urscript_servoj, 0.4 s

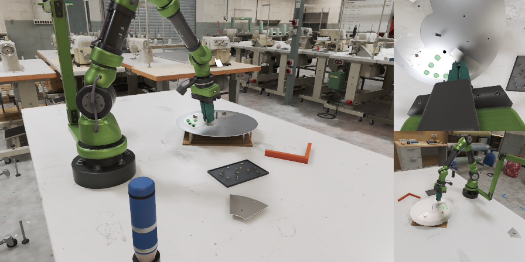R joints 26 17 35 122 -27 39 0, 382 41 91, 20 3 -98, 18 -98 0, 7. Camera -172 -743 401, 51 79 -35, 84 -54 1
servoj([0.4494, 0.3041, 0.6170, 2.1223, -0.4789, 0.6742, 0.0053])
rq_move(237)

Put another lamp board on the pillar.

servoj([0.4449, 0.3101, 0.6116, 2.1282, -0.4830, 0.6606, 0.0140])
rq_move(255)
